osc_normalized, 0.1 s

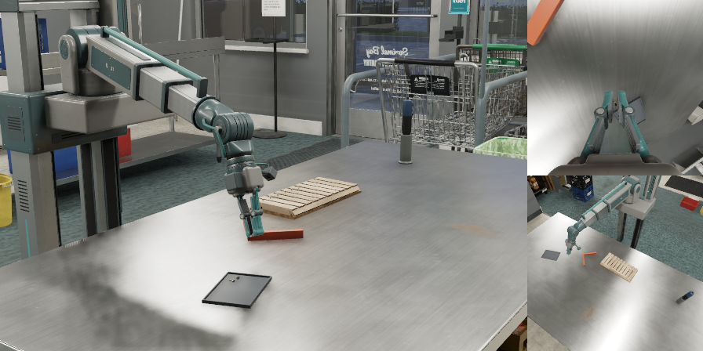R 759 -198 66, 36 -16 -92, 93 2 36, 6. Base. Camera 1687 -1411 578, -58 78 -25, 81 59 -1

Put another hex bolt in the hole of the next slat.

[-0.032, 0.096, 0.000, -0.094, -0.005, 0.162, 0.88, 0.000, 0.000, 0.000]
